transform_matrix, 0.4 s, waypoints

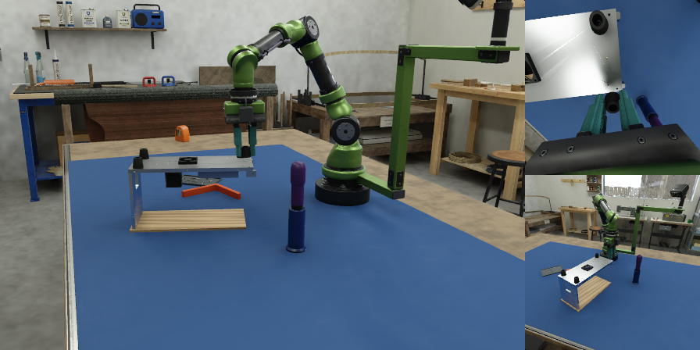R 369 130 207, -3 1 -100, -97 22 3, 24. Camera 768 1223 473, -36 -89 -27, -93 38 1
matrix: -0.224 -0.974 -0.027 0.369 -0.975 0.223 0.014 0.130 -0.008 0.029 -1.000 0.207; gripper: 0.024

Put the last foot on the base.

matrix: -0.258 -0.966 -0.028 0.369 -0.966 0.258 0.013 0.115 -0.005 0.030 -1.000 0.185; gripper: 0.019
